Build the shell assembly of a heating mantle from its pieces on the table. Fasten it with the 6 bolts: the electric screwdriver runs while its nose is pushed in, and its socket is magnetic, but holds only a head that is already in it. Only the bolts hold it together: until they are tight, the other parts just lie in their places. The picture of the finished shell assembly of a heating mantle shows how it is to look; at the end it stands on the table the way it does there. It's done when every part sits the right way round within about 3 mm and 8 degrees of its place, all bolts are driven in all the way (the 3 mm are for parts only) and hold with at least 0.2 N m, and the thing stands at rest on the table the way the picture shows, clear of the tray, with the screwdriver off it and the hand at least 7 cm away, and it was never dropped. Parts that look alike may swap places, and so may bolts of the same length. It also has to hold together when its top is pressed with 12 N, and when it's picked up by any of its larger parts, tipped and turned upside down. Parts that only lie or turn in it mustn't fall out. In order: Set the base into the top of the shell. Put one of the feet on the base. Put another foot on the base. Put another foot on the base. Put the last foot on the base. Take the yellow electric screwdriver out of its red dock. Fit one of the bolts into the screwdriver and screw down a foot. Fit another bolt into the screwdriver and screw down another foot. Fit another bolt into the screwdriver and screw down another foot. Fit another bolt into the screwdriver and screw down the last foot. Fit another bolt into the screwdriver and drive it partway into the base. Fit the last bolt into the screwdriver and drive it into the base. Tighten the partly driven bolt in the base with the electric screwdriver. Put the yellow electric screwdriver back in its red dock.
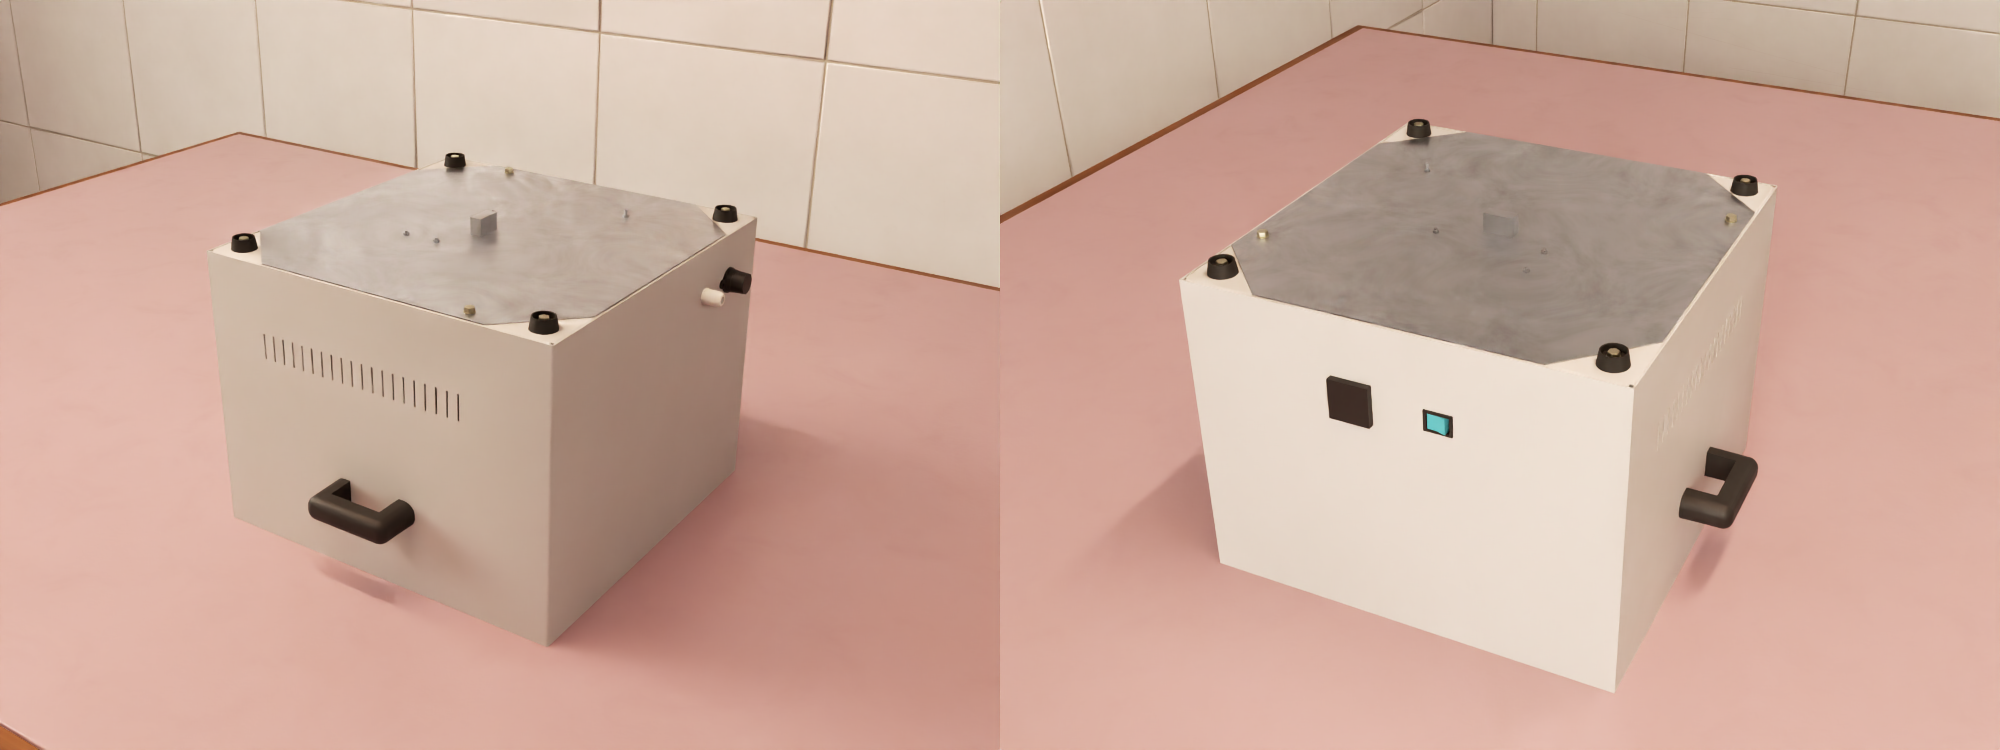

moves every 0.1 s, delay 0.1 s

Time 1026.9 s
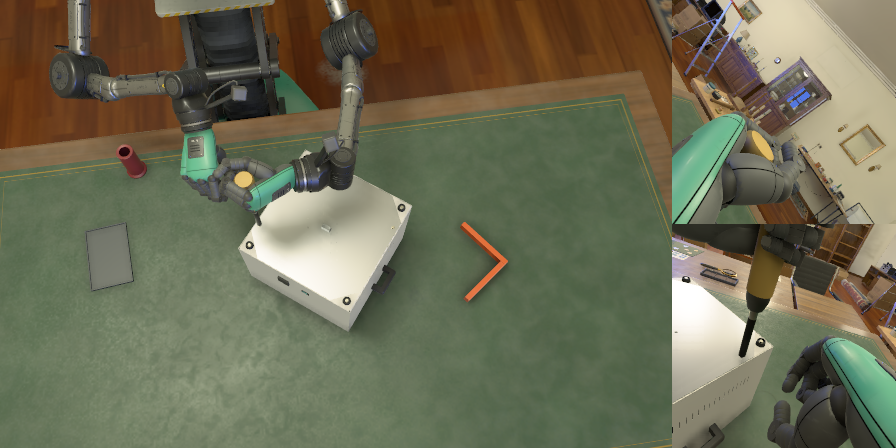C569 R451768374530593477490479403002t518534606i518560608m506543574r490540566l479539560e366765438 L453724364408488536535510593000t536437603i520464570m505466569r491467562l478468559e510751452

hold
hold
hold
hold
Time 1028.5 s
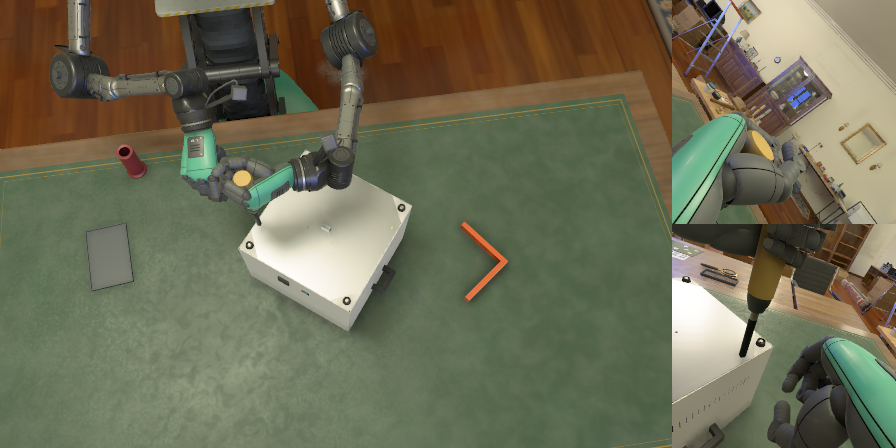C569 R451768374530593477490479403002t518534606i518560608m506543574r490540566l479539560e366765438 L452725365407490536536510593000t536437603i520464570m505466569r491467562l479468559e510751452

Lm500489492l500493490
L500503499
L500504500
L499505500r500490495
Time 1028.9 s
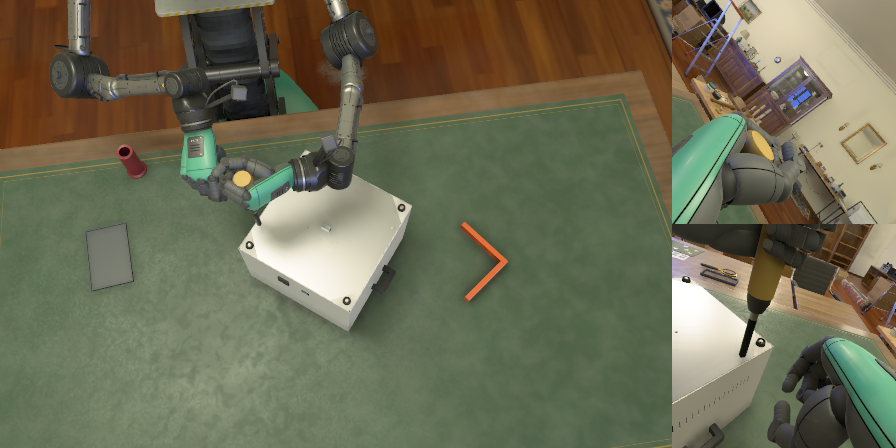C569 R451768374530593477490479403002t518534606i518560608m506543574r490540566l479539560e366765438 L452725365407490537536510593000t536437603i520464570m506465570r491467562l478468559e510751452

L499505500m500490491
hold
L500504499
Li500493485
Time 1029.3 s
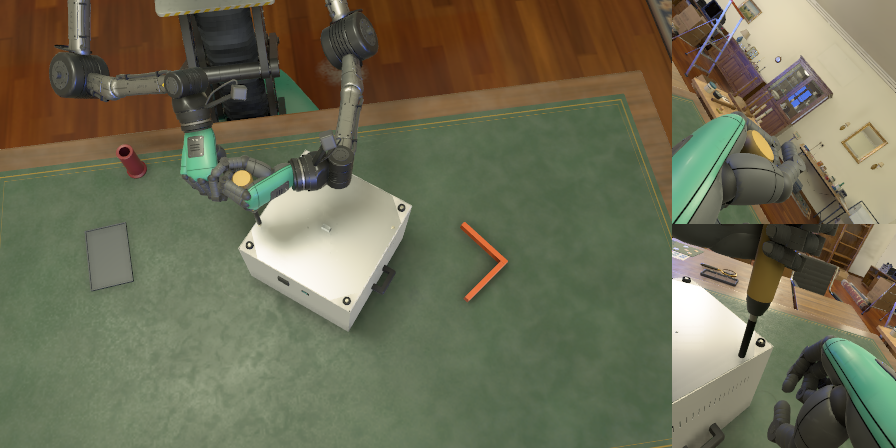C569 R451768374530592477490479403002t518534606i518560608m506543574r490540566l479539560e366765438 L452725365407490536535510593000t536437603i520464570m506465570r491467562l478468559e510752452

Lr499490496
hold
hold
hold
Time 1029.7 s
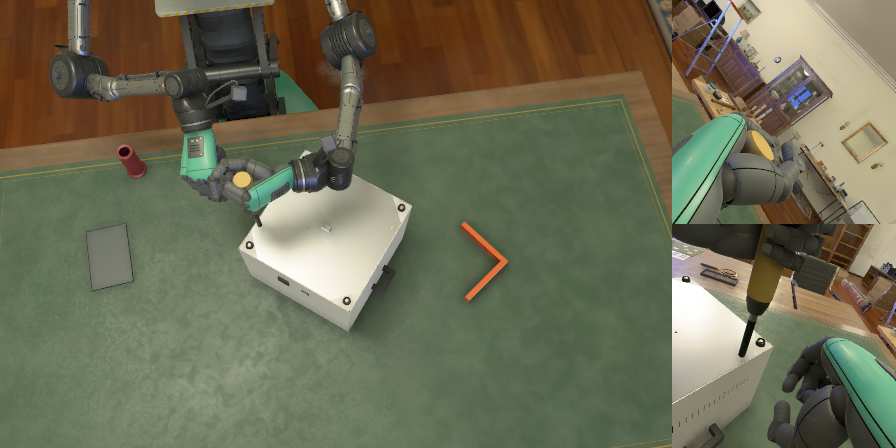C569 R451768374530593477490479403002t518534606i518560608m506543574r490540566l479539560e366765438 L452726364407491537536511593000t536437603i520464570m506465569r491467562l478468559e510752452

hold
hold
hold
hold
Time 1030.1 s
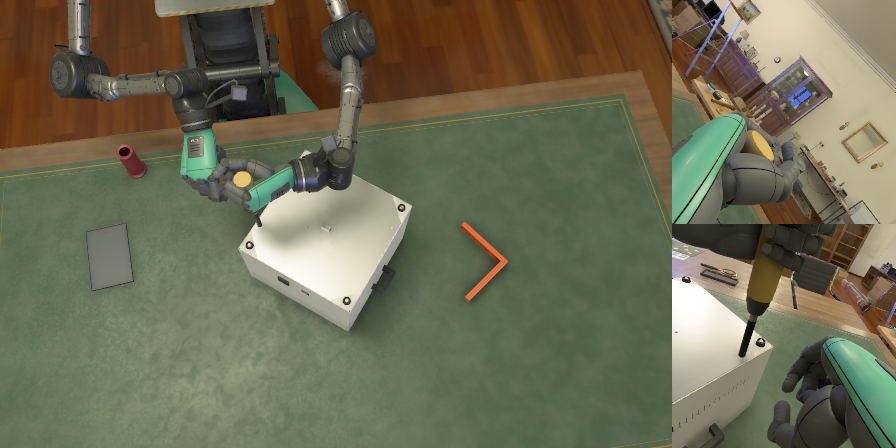C569 R451768374530593477490479403002t518534606i518560608m506543574r490540566l479539560e366765438 L452726365407490537536511593000t536437603i520464570m506465569r491467562l478468559e510752452

Lm499490491
Lr498490496
L499503500
Li501492486
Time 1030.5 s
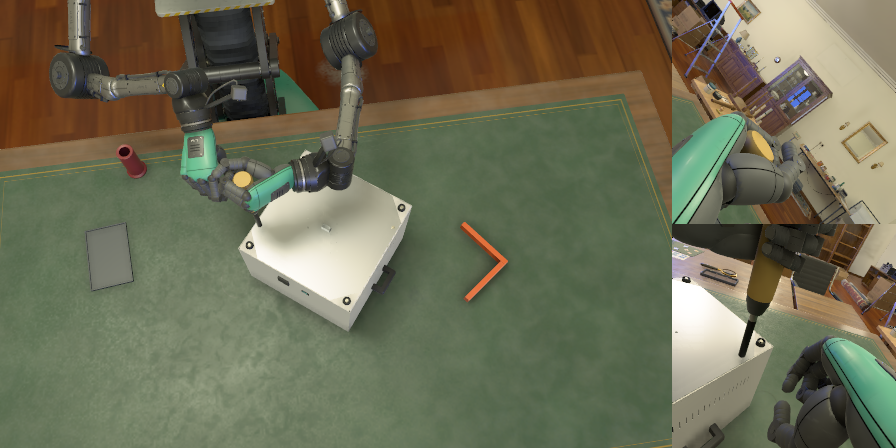C569 R451768374530593477490479403002t518534606i518560608m506543574r490540566l479539560e366765438 L452726365407490537536511593000t536437603i519464570m505466569r490467562l478468559e510752452

Lr499490496
L499504500
hold
Lm500490491
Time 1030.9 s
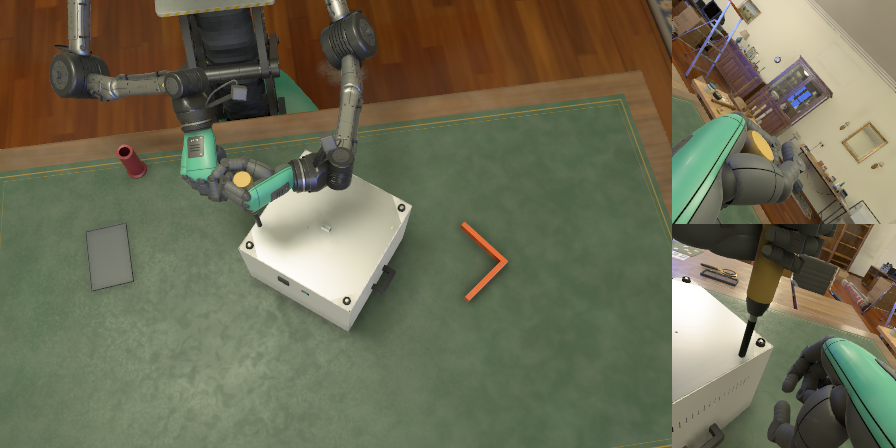C569 R451768374530593477490479403002t518534606i518560608m506543574r490540566l479539560e366765438 L452726365407491537536511593000t536437603i520464570m505466569r490467562l478468559e510752452

hold
hold
hold
L499504500
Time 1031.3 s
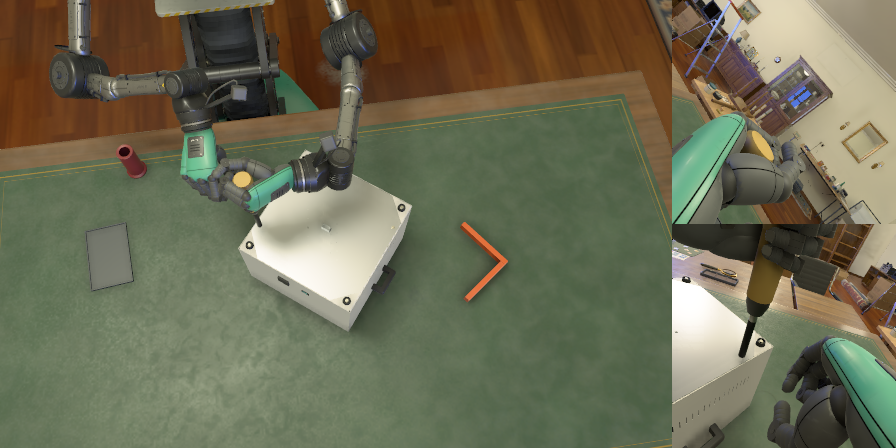C569 R451768374530593477490479403002t518534606i518560608m506543574r490540566l479539560e366765438 L452726365407491537536511593000t536437603i520464570m505466569r490467562l478468559e510752452

Lr500490496
hold
hold
hold
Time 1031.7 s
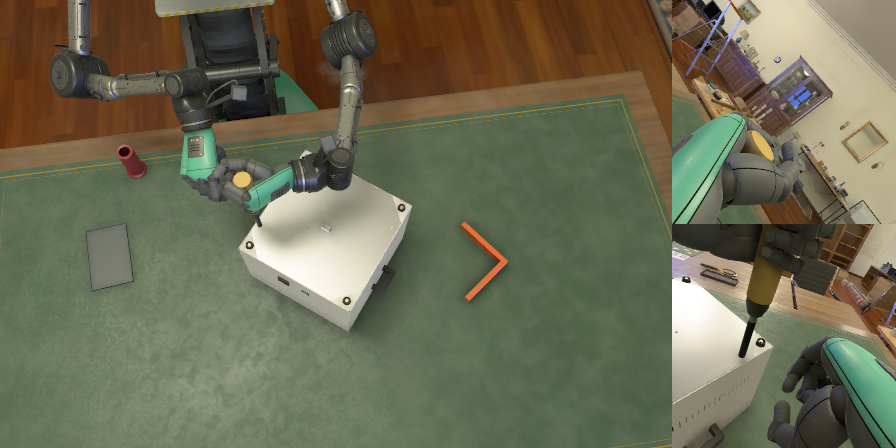C569 R451768374530593477490479403002t518534606i518560608m506543574r490540566l479539560e366765438 L452726365407491537536511593000t536437603i520464570m505466569r491467562l478468559e510752452

L500504500
hold
Lm500490491
hold
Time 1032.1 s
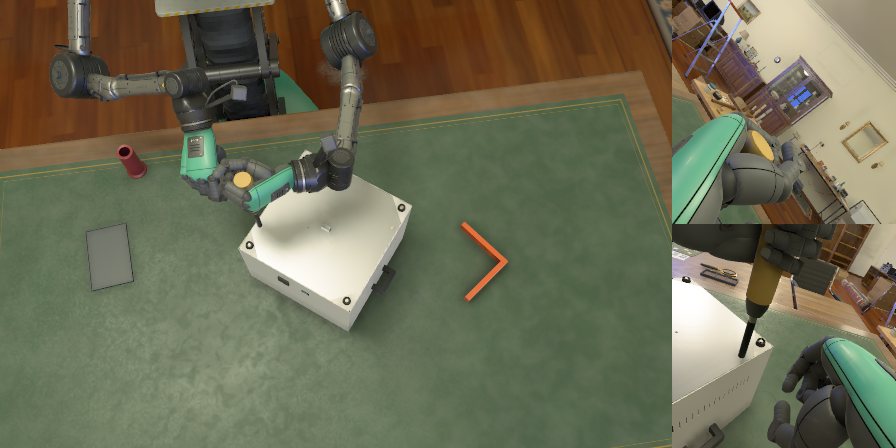C569 R451768374530593477490479403002t518534606i518560608m506543574r490540566l479539560e366765438 L452727365407491537536511593000t536437603i520464570m505466569r491467562l478468559e510752452

hold
L499504499
hold
Ll501492491
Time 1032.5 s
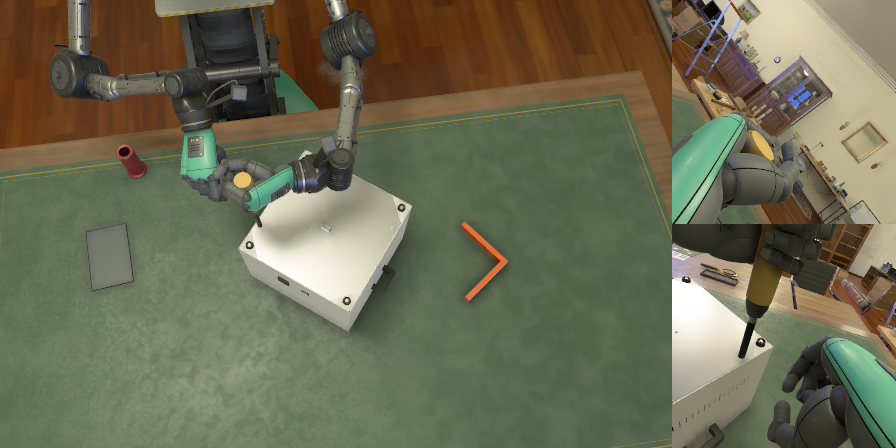C569 R451768374530593477490479403002t518534606i518560608m506543574r490540566l479539560e366765438 L452727365407491537536511593000t536437603i520464570m506466569r491467562l478468559e510752452

hold
Li502493485r499490495
hold
hold
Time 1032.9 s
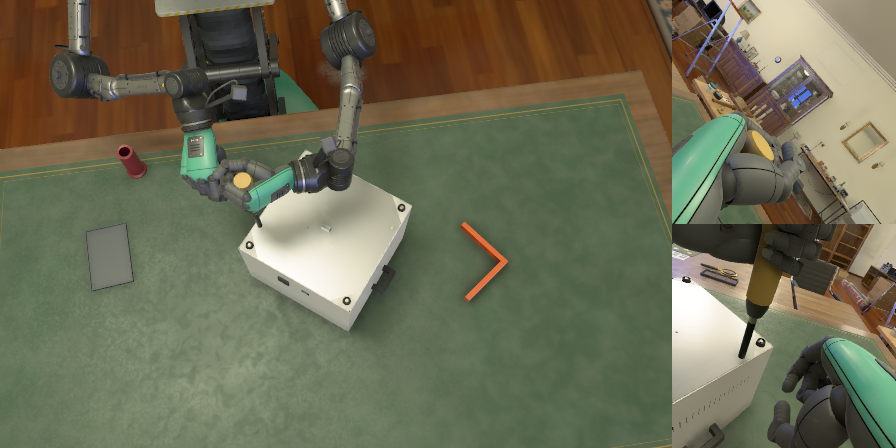C569 R451768374530593477490479403002t518534606i518560608m506543574r490540566l479539560e366765438 L452727364407491536535511593000t536437603i520464570m506465570r491467562l479468560e510752452

hold
Li501493485l500493490
hold
L499504500
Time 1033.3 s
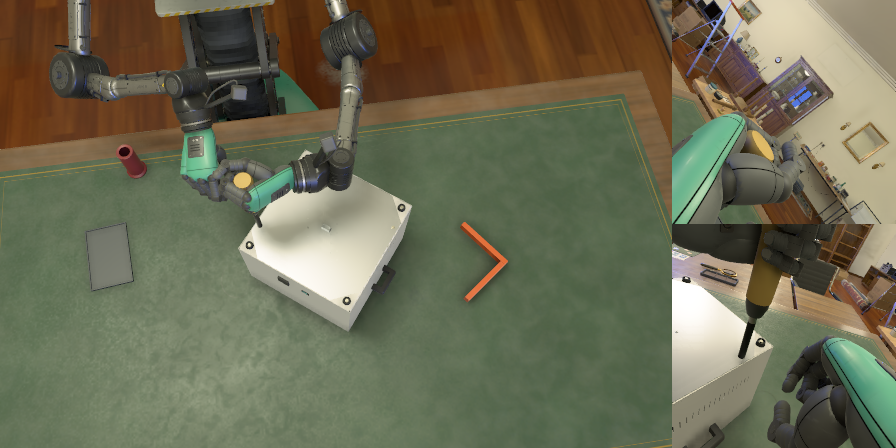C569 R451768374530593477490479403002t518534606i518560608m506543574r490540566l479539560e366765438 L452727365407491536535511593000t536437603i520464570m506465570r491467562l478468560e510752452

hold
Ll500493490
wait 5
Li500492485
hold
Ll500493489
Le485512501
L500503500
L500501499
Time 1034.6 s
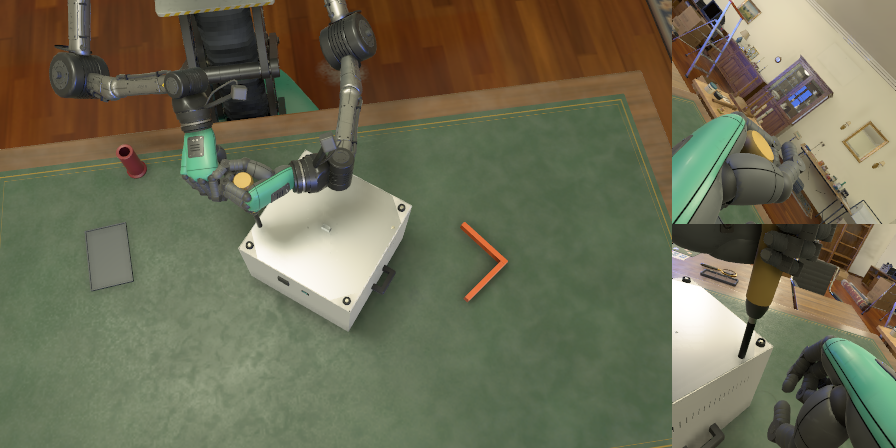C569 R451768374530593477490479403002t518534606i518560608m506543574r490540566l479539560e366765438 L452727365407491536535511593000t536437603i519464570m506466569r491467562l478468559e507754452

L501498499
L502498499
L501496499
L500494499r498490496
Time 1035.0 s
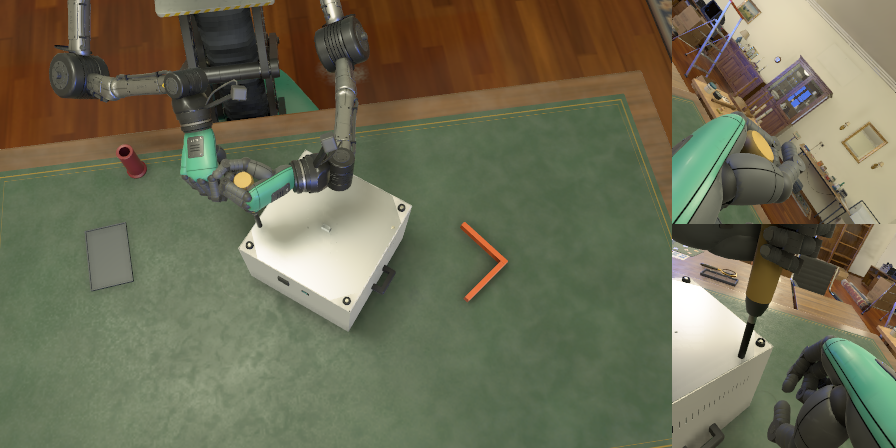C569 R451768374530593477490479403002t518534606i518560608m506543574r490540566l479539560e366765438 L453726364407490537536510593000t536437603i519464570m506466569r491467562l478468559e507754451

L500490500i501492486l501492490
L500487502r499490496
L500489502
L500492501
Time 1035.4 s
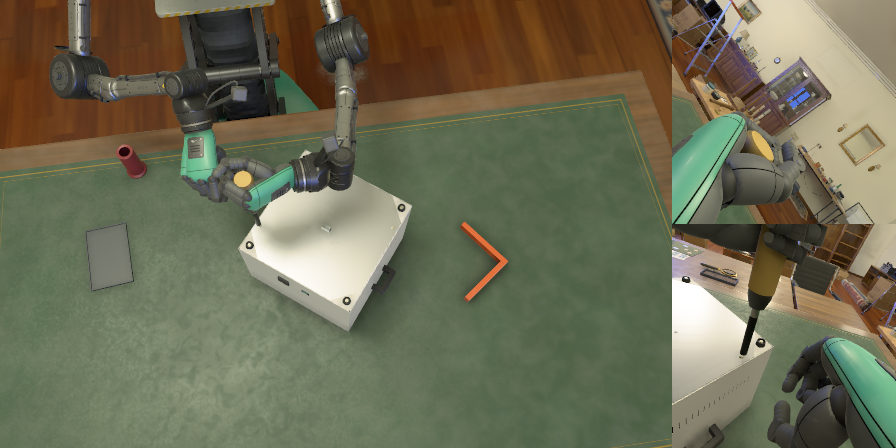C569 R451768374530593477490479403002t518534606i518560608m506543574r490540566l479539560e366765438 L453723364408488536535510593000t536437603i520464570m505466569r490467562l478468559e507753451

L500494500500500500500
hold
hold
hold
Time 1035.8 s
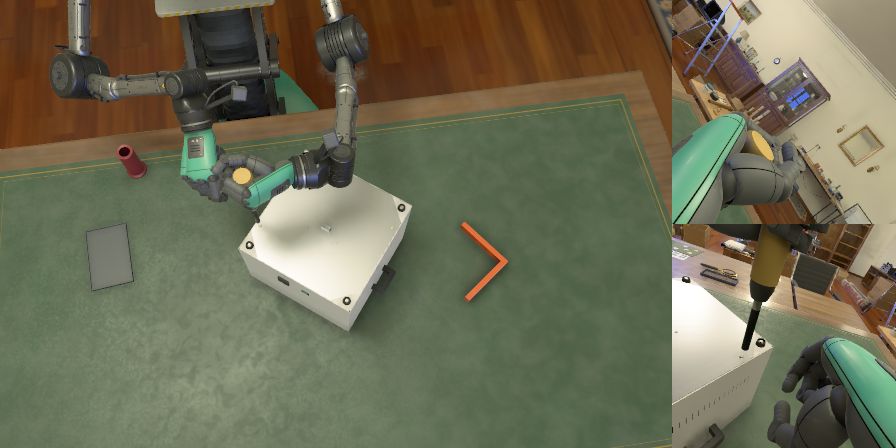C569 R451768374530593477490479403002t518534606i518560608m506543574r490540566l479539560e366765438 L453721364408488536535510593000t536437603i520464570m505466569r490467562l478468559e507752451

Ll500493490
hold
hold
hold
Li502493485
hold
hold
hold
hold
hold
Li501492486
hold
hold
Ll501492490
Lr500489496
hold
hold
hold
hold
hold
hold
Lr499490496
hold
hold
hold
Li500492486
Ll500493490
hold
hold
hold
hold
Li501492486
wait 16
Li502492486
hold
hold
hold
Ll501492490
hold
Li501492486r499490495
hold
hold
hold
hold
hold
Lr499490496
Ll500493490
Lm499490491
hold
hold
Li501492486
Lm500490491
hold
hold
hold
hold
hold
hold
hold
hold
hold
hold
hold
Lm500490491
hold
hold
Ll501492490
hold
Li500492486
hold
hold
hold
Li501492486
hold
hold
Lr500489497l500493490
hold
hold
hold
Lr499490496
hold
hold
hold
hold
hold
Lr499490495
hold
hold
hold
Ll501492490
Li502492486
hold
hold
hold
hold
hold
hold
Li501492486e504497500
Ll500493490e510494501
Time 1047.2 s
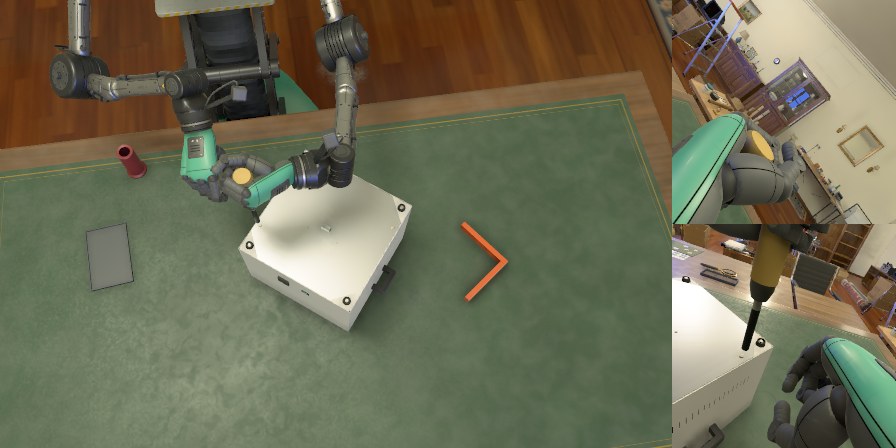C569 R451768374530593477490479403002t518534606i518560608m506543574r490540566l479539560e366765438 L453721364408488536535510593000t536437603i520464570m505466569r491467562l478468559e507752451

Le513491501
Le513490501
Le513490501
hold
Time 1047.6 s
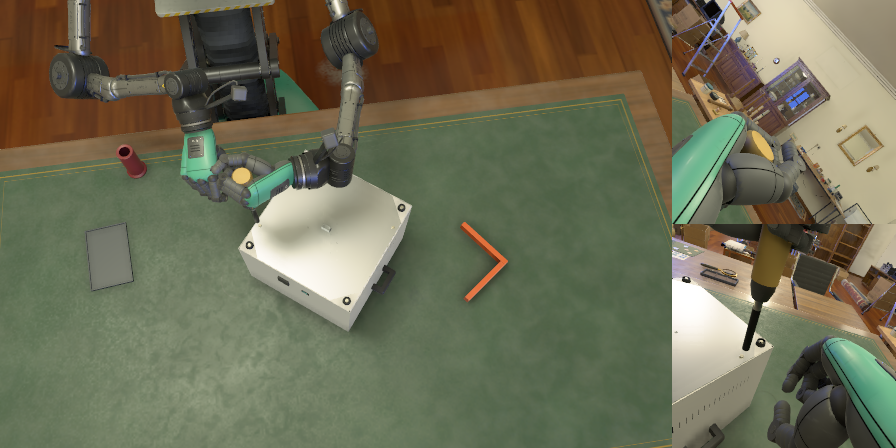C569 R451768374530593477490479403002t518534606i518560608m506543574r490540566l479539560e366765438 L453721364408488536536510593000t536437603i520464570m505466569r491467562l478468559e511749451

hold
hold
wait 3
Lr500490495
hold
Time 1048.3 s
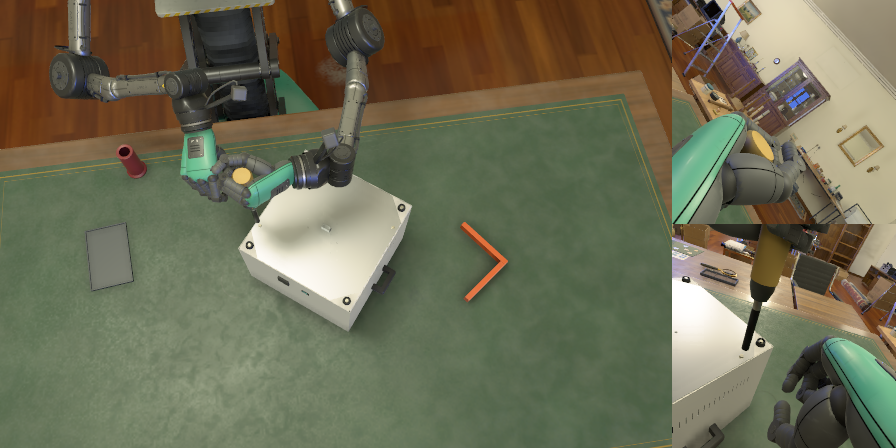C569 R451768374530593477490479403002t518534606i518560608m506543574r490540566l479539560e366765438 L453721364408488536535509593000t536437603i520464570m506466569r491467562l478468559e513748451

hold
hold
Li500492486m501490491r499490496
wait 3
Lm500490491
Li501492486
Ll501492490
Lm499490491
R499496501
R497490502
R486488506500496500500
R468491512500491499500
R454496517500488499500
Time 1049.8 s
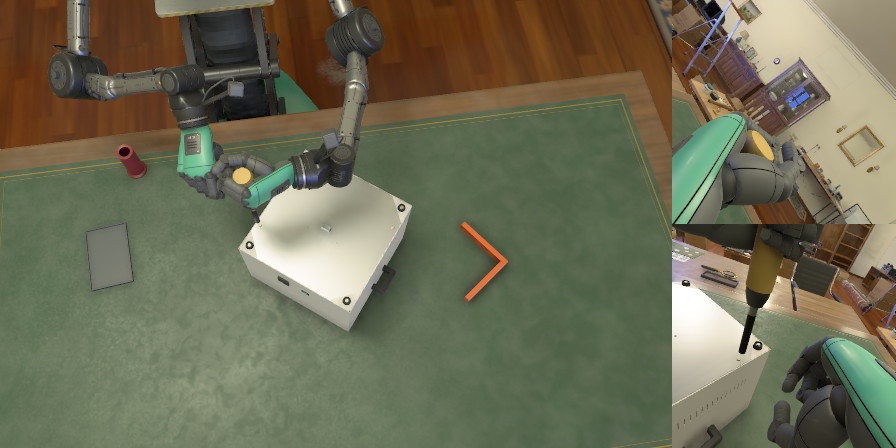C569 R447765375531593478494479402002t518534606i518560608m506543574r490540566l479539560e360765439 L453721364408488536535510593000t536437603i520464570m505466569r491467562l478468559e513748451

R449500519500487499500 Ll500493490
R449502520500486499500e439495532
R451502520501486498500
R451500520501486498500
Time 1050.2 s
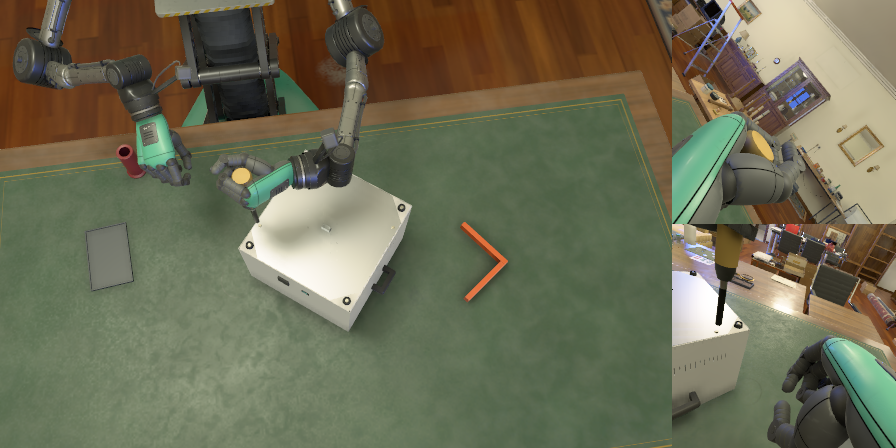C569 R427765383536592484511478403002t518534606i518560608m506543574r490540566l479539560e335764452 L453721364408488536535509593000t536437603i520464570m505466569r491467562l478468559e513748451

R449499521501486499500
R447499521500486499500
R448500520500486499500
R454501517501487499500
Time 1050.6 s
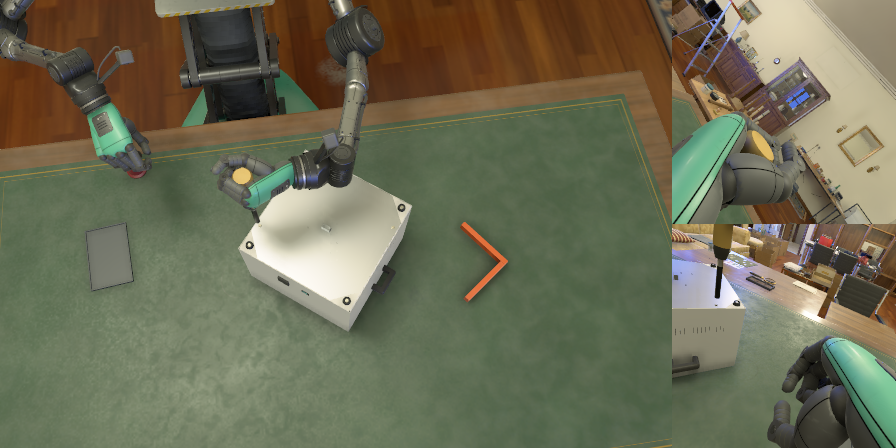C569 R405765391540591491530478407002t518534606i518560608m506543574r490540566l479539560e312750471 L453721364408488536535509593000t536437603i520464570m505466569r491467562l478468559e513748451

R465501513501490499500e474452533
R474501509500492499500e489483525
R476502508500493499500
R469505510501491499500
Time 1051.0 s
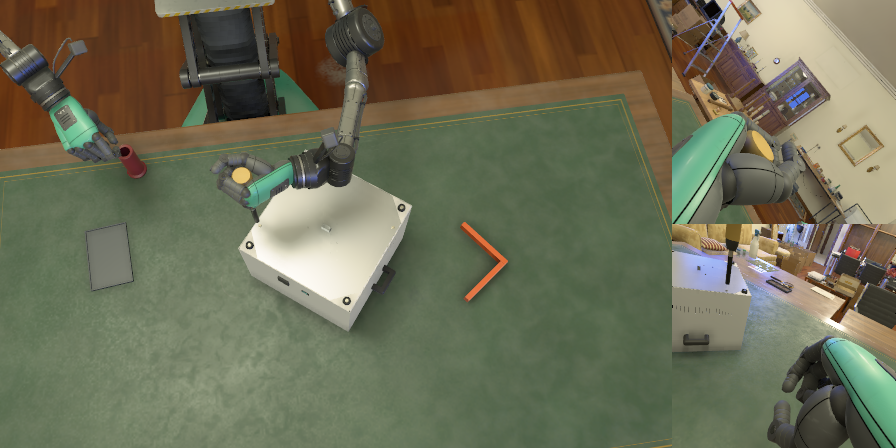C569 R391765396542591497542478412002t518534606i518560608m506543574r490540566l479539560e306741483 L453721364408488536535509593000t536437603i520464570m505466569r491467562l478468559e513748451

R460512516501489499500 Lr499490497
R455516518501487499500
R454521519501486499500
R457524518500486499500 Li502492486m500490491
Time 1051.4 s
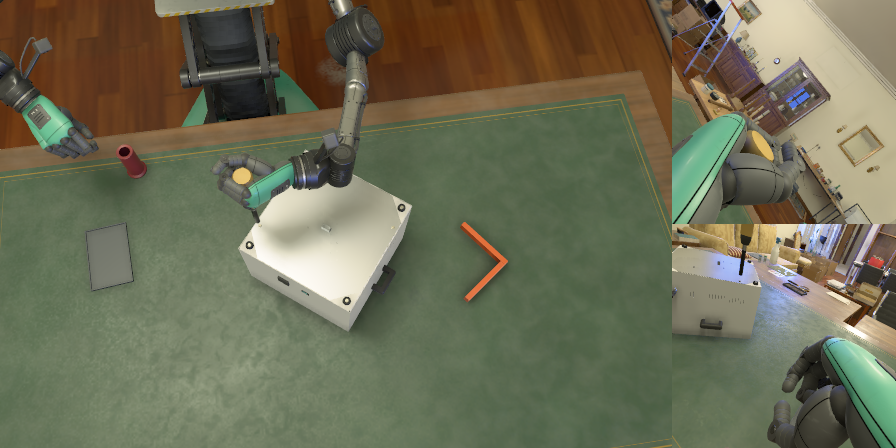C569 R375770402543590504555477420002t518534606i518560608m506543574r490540566l479539560e310756494 L453721364408488536535509593000t536437603i520464570m505466569r491467562l478468559e513748451

R459527517500486499500
R462528515501486499500 Lr499490496
R466526513501488500500 Ll501492490
R473520509501491500500
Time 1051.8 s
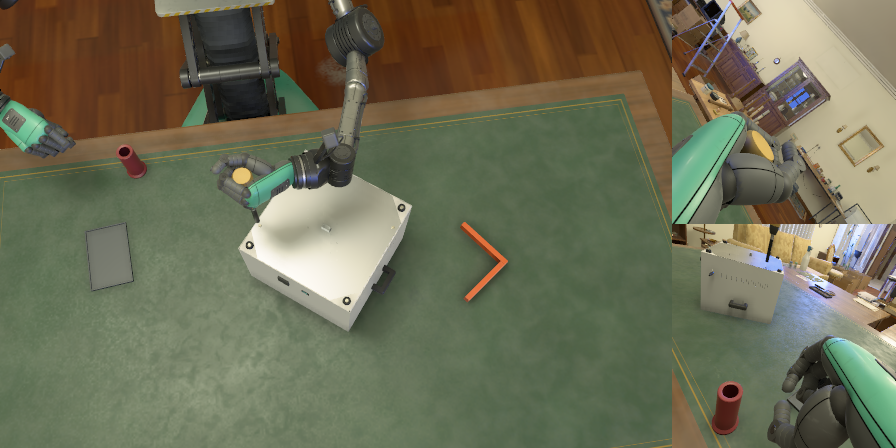C569 R360780408544589511567476430002t518534606i518560608m506543574r490540566l479539560e313760498 L453721364408488536535510593000t536437603i520464570m505466569r491467562l478468559e513748451

R482513506501494500500
R491507504501496500500
Li501492486
hold
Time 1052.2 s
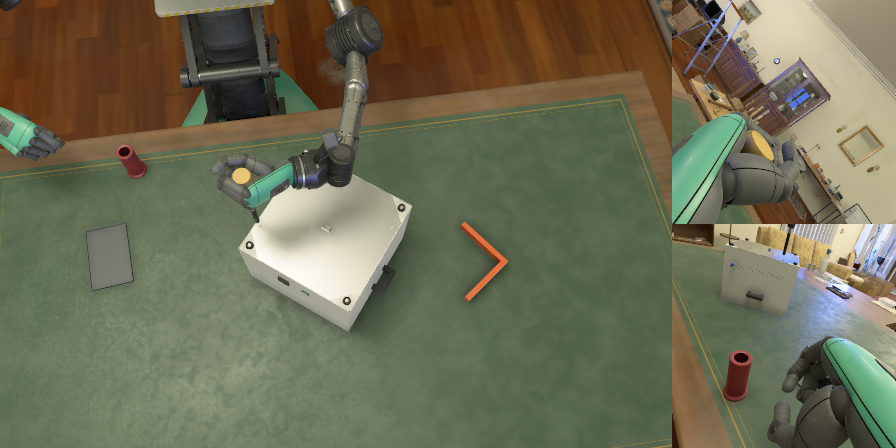C569 R351786411543589516574476437002t518534606i518560608m506543574r490540566l479539560e313761498 L453721364408488536535509593000t536437603i520464570m505466569r491467562l478468559e513748451

hold
hold
Ll500493490
Lr499490495
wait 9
Li500492486
L499495501
L497489503
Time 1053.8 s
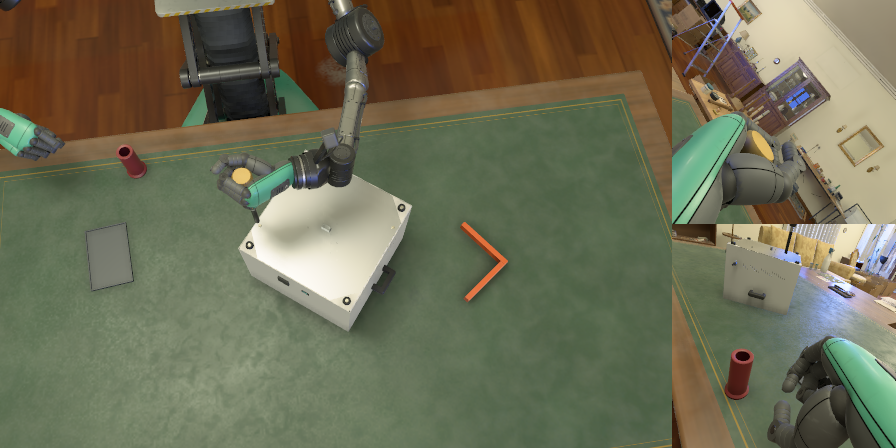C569 R351787411542589517574476437002t518534606i518560608m506543574r490540566l479539560e313761498 L453721364408488536535509593000t536437603i520464570m505466569r491467562l478468559e513748451

L487491510e507503504
L471501520
L459511527i501492486
L456513529
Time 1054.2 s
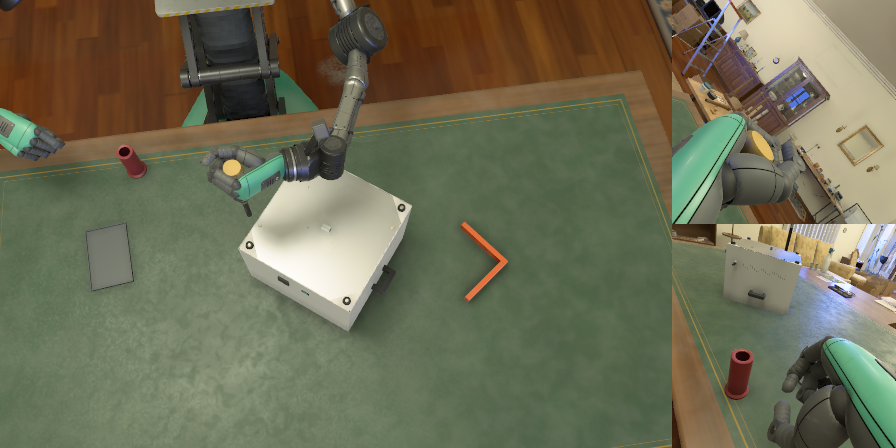C569 R351787411542589517574476437002t518534606i518560608m506543574r490540566l479539560e313761498 L445720369408488536536509593000t536437603i519464570m505466569r491467562l478468559e515753455

L456513529e502518511
L455511530
L455511530500500499500l501492490
L454511531
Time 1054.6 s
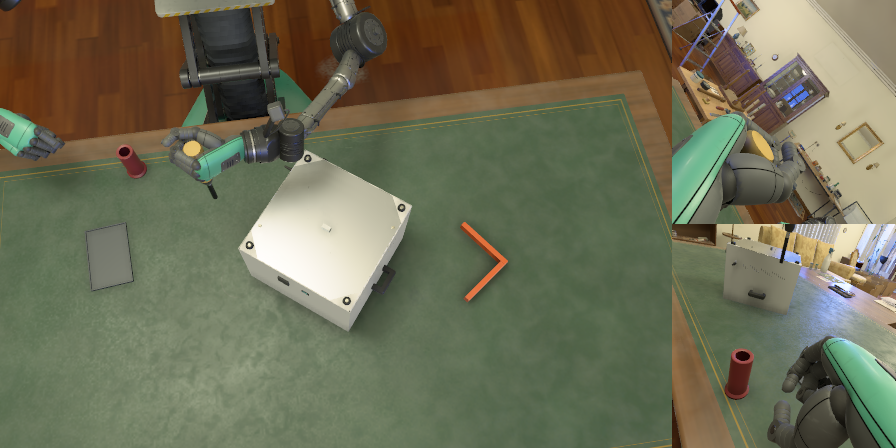C569 R351787411542589517574476437002t518534606i518560608m506543574r490540566l479539560e313761498 L425725381408488536535509593000t536437603i519464570m505466569r491467562l478468559e515760459

L454513531
L455513531e494509503
L456513531r500490495
L457514530
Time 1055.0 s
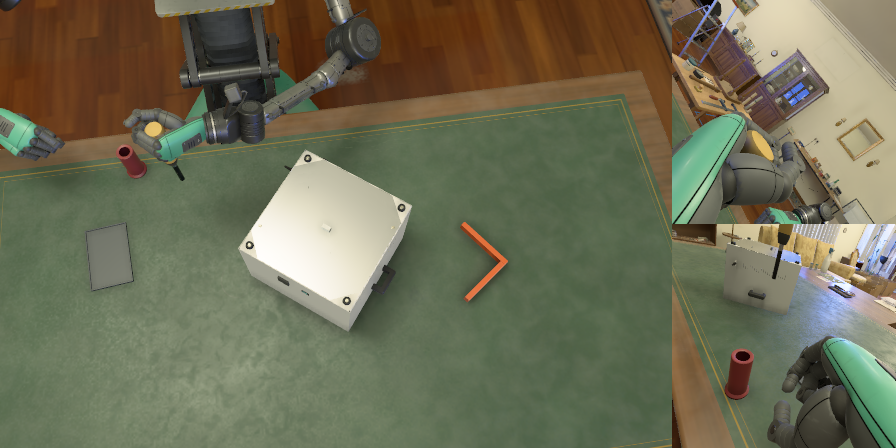C569 R351787411542589517574476437002t518534606i518560608m506543574r490540566l479539560e313761498 L406731393408488536535509593000t536437603i519464570m505466569r491467562l478468559e511765460

L456514530
L455513530e487500495
L455513530r499490496
L455513530i502492486l500493490
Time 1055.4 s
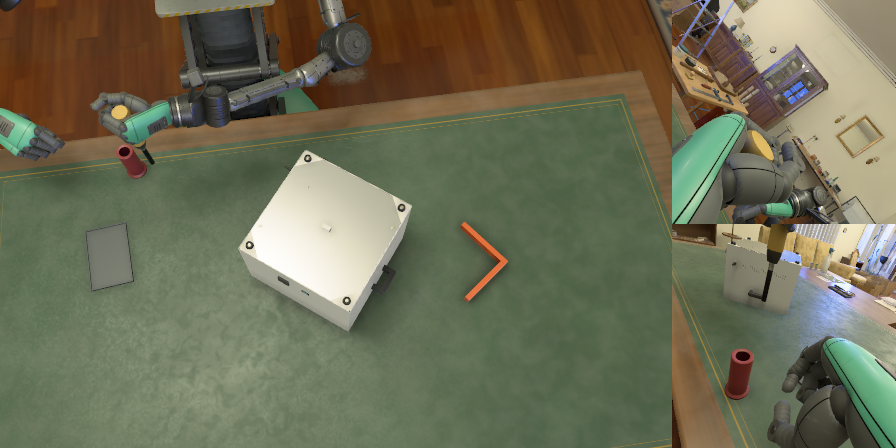C569 R351786411542589517574476437002t518534606i518560608m506543574r490540566l479539560e313761498 L387737406408488537536509593000t536437603i520464570m505466569r491467562l478468559e505766459

L458515528m500489492
L465518524
L477519516
L490517507
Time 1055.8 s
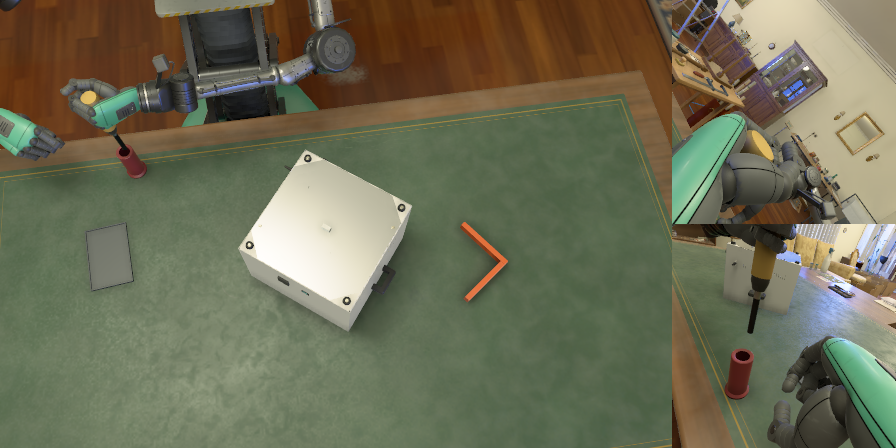C569 R351787411542589517574476437002t518534606i518560608m506543574r490540566l479539560e313761498 L372743415408488537536509593000t536437603i520464570m506465570r491467562l478468559e499767457

R500499500 L498511501
L501505500m500490491
hold
Li501493485
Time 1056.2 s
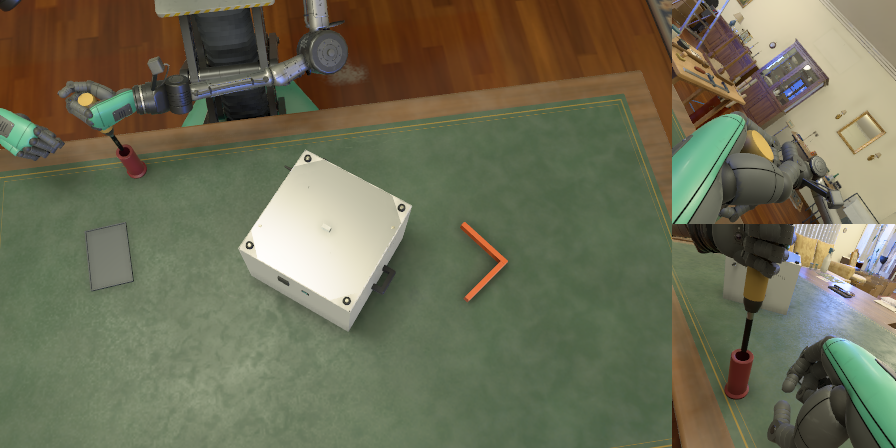C569 R351786411542589517574476437002t518534606i518560608m506543574r490540566l479539560e313761498 L369748417408488536535509593000t536437603i520464570m506465570r491467562l478468559e495771460

hold
hold
hold
hold
hold
hold
Lm500490491
hold
hold
hold
hold
hold
Li500492486l501492490
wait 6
Li501492485l500493490
hold
hold
hold
Lr499490497
hold
hold
hold
Lr499490496
hold
hold
Li502493486
Lm499490490
hold
hold
hold
hold
hold
Lm500490491r499490495
Li501492486
hold
hold
hold
hold
Ll501492490
hold
hold
hold
hold
hold
L499501501
L499502501r500490496
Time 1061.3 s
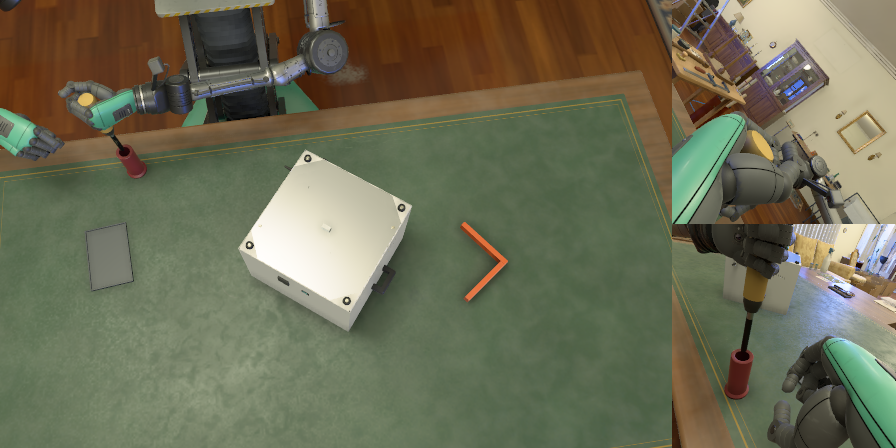C569 R351786411542589517574476437002t518534606i518560608m506543574r490540566l479539560e313761498 L369748417408488536535509593000t536437603i520464570m505466569r491467562l478468559e496771460

L499504501l500493490
L500505501m500490491
L500506501
L501505501
